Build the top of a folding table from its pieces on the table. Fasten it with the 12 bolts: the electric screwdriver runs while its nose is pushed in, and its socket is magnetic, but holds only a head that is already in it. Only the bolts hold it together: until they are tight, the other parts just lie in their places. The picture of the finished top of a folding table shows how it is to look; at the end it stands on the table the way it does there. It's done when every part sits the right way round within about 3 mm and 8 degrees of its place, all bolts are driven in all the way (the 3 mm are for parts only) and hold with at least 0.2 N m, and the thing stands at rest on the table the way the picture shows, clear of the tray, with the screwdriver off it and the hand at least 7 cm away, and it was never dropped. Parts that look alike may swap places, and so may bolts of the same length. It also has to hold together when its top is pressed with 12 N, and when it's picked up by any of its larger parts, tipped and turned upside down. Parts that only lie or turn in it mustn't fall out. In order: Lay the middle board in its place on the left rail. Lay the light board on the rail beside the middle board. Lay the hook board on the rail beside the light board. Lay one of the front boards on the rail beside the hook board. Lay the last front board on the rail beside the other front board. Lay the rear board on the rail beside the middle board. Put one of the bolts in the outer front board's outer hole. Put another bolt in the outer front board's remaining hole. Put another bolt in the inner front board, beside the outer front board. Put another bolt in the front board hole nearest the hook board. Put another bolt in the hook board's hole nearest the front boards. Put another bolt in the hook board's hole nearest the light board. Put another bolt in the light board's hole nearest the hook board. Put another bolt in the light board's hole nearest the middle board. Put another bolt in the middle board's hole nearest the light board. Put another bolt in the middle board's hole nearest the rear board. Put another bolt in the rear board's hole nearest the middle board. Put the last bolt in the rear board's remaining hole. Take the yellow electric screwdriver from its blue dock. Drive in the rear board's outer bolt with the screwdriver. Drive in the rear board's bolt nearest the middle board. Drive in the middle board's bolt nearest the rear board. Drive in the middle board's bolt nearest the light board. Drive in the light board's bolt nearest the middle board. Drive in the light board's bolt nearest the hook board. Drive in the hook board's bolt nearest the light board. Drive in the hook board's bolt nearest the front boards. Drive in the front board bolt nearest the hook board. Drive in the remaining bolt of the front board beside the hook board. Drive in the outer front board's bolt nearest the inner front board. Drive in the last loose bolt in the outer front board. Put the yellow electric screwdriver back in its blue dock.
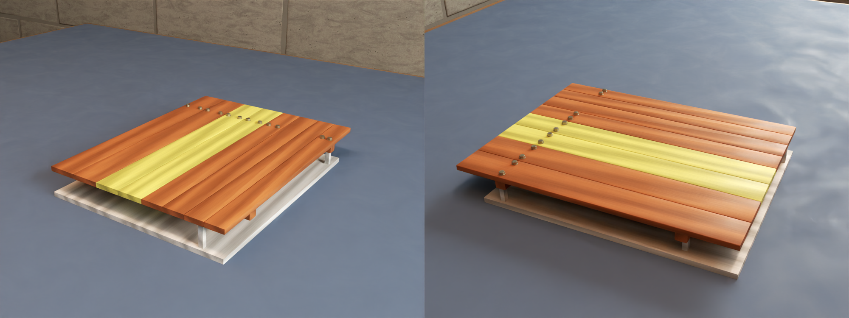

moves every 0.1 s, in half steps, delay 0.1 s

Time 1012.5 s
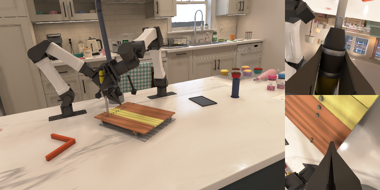C517 R465586510570572500429570509000 L446554472408538494508502400032

L492478499
L490482498494500504500
L491482496
L493480495495502507500
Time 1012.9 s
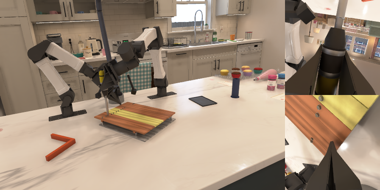C517 R465586510570572500429570509000 L446554472408539493509502400032

L499478493
L498478495
L499474497
L500470500493504506500
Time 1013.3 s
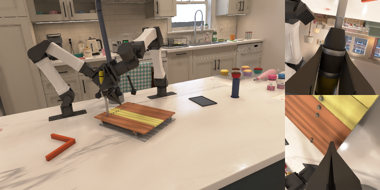C517 R465586510570572500429570509000 L447555471408539492509502400032

L499476502496502505500
L497484503498500504500
L500500504503498499500
L508514506507496494500
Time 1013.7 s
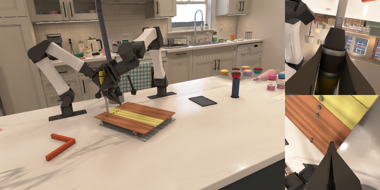C517 R465586510570572500429570509000 L446554472408539493508502400032

L510524506509496493500
L512530507512494492500
L509532510513496490500
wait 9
L511534509
L512546512516494487500
L514560514520494484500
L521576517526492480500
L526590522530492476500
L529600525532490474500
